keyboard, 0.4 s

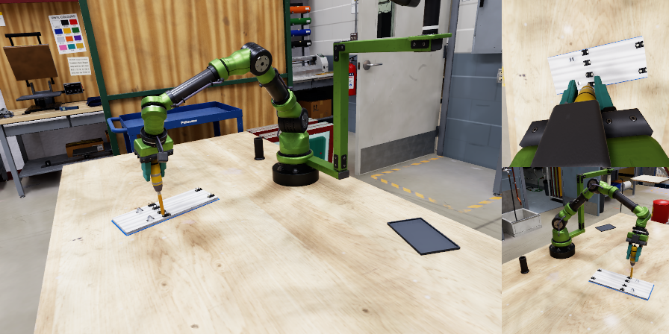R -311 328 938, -25 90 35, 79 -1 61, 34. Camera 473, -3 33 94, 100 8 0

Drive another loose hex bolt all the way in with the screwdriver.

> d1 f1 s2 x34
